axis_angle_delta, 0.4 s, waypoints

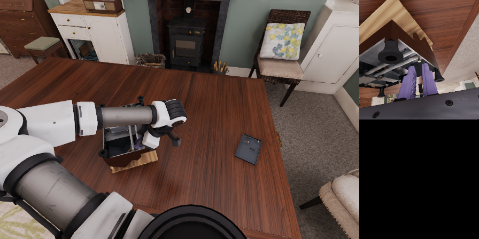R 562 232 161, -7 61 -79, -99 -12 -1, 12. Base. Head 11 48. Camera 247 15 687, 66 13 -74, 19 -98 0

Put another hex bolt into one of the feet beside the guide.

position: 1.2 -6.7 5.3; rotation: -0.50 -0.14 0.86 20.3
base: 0.0 0.0 0.0
